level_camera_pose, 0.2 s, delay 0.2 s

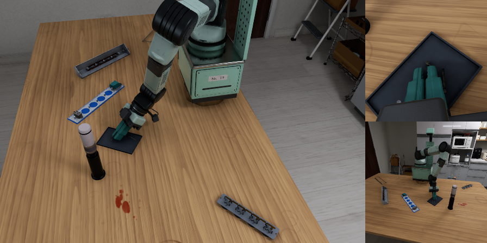R -234 836 780, -61 70 -36, -52 -1 86, 6. Camera 859, 1 70 72, 100 -2 0
R442709445439570464448499586006

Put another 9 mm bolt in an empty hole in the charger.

R439703449443575466451502587000
